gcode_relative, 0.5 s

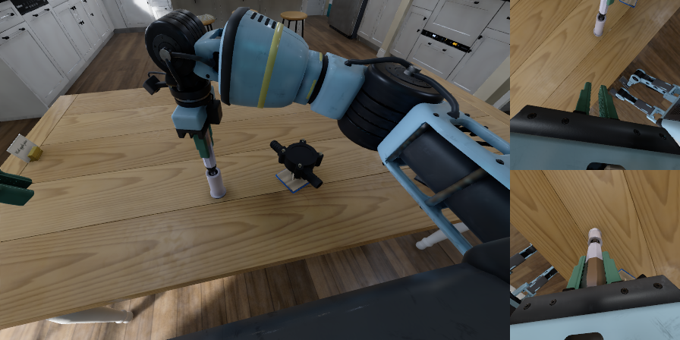R 546 27 948, 1 0 -100, 96 -29 0, 28. L 404 254 1050, 21 -37 -91, -87 -50 0, 15. Base. Head -12 50. Camera 207 -16 1254, 63 -13 -77, -21 -98 0

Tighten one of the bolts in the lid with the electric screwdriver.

T1 G91 G1 X0.9 Y-0.2 Z60.5 A0.0 B0.0 C0.0 S0.5
